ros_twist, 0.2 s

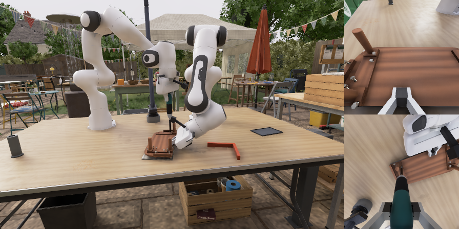R 353 78 226, 0 1 -100, 83 -56 -1, 31. L 496 70 34, -20 -83 -52, -97 24 0, 0. Camera 1301 -38 380, -96 13 -25, 14 99 -3

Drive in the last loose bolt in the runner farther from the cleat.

right_twist: {linear: {x: 0.000, y: 0.000, z: 0.000}, angular: {x: 0.00, y: 0.00, z: 0.00}}
right_gripper: {position: 0.022}
left_twist: {linear: {x: 0.000, y: 0.000, z: 0.000}, angular: {x: 0.00, y: 0.00, z: 0.00}}
left_gripper: {position: 0.000}
